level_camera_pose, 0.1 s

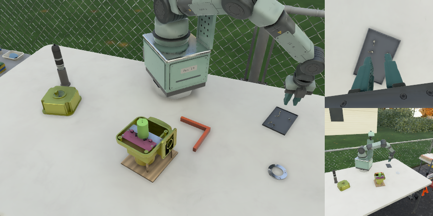R 506 709 881, 4 97 25, 99 0 -15, 24. Camera 810, 0 65 76, 100 0 0
R627677470504597525599500485024

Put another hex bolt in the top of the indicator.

R630686471500597522600500502024
